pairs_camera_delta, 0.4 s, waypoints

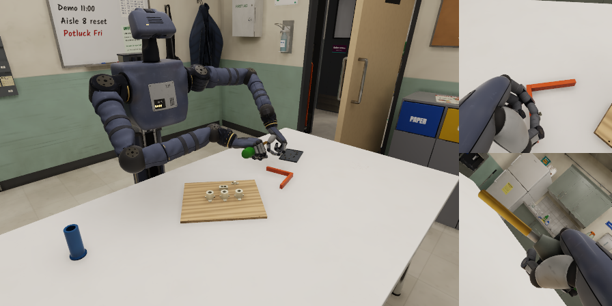R 129 37 1056, 52 85 5, 80 -47 -37, 0, tips 36 62 104, 19 34 73, 6 33 73, -9 28 69, -21 28 68. L 203 14 1291, -35 93 -5, -90 -33 28, 0, tips 18 -40 105, 19 -53 107, 6 -44 66, -10 -42 60, -21 -40 54. Camera 624, 0 -91 -41

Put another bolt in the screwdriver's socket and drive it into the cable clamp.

R: position x=+0 y=-1 z=+0 rotation rx=+0.0 ry=-0.1 rz=+0.2 thumb thumb_x=-2 thumb_y=+3 thumb_z=-2 index index_x=+2 index_y=+10 index_z=-16 middle middle_x=+0 middle_y=+12 middle_z=-17 ring ring_x=-3 ring_y=+16 ring_z=-14 little little_x=+0 little_y=+11 little_z=-24 | L: position x=-15 y=+5 z=-35 rotation rx=-4.4 ry=+9.3 rz=+5.6 thumb thumb_x=+0 thumb_y=-2 thumb_z=-1 index index_x=+0 index_y=+2 index_z=-1 middle middle_x=+0 middle_y=+0 middle_z=+0 ring ring_x=+0 ring_y=+1 ring_z=+1 little little_x=+0 little_y=+0 little_z=+0
